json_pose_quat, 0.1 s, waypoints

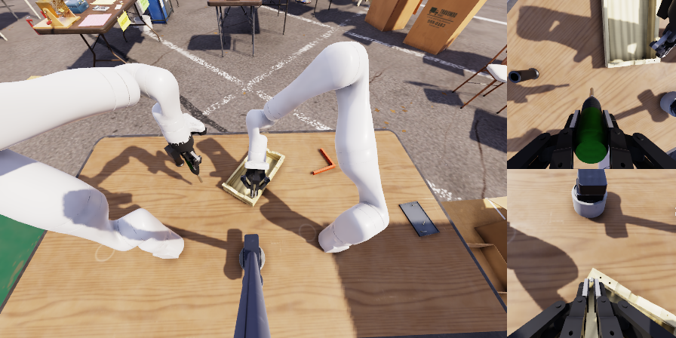R 255 -17 855, -55 9 -83, 8 100 5, 6. L 301 213 1027, 1 1 -100, -65 -76 -1, 32. Camera -90 -2 1573, 54 -2 -84, -3 -100 0
{"right": {"position": [0.255, -0.017, 0.855], "rotation": [0.291, -0.030, -0.956, -0.036], "gripper": 0.006}, "left": {"position": [0.301, 0.213, 1.027], "rotation": [0.004, -0.939, 0.344, -0.002], "gripper": 0.032}}

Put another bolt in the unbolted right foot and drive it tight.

{"right": {"position": [0.255, -0.017, 0.854], "rotation": [0.290, -0.032, -0.956, -0.037], "gripper": 0.000}, "left": {"position": [0.301, 0.212, 1.028], "rotation": [0.001, -0.937, 0.349, -0.001], "gripper": 0.000}}
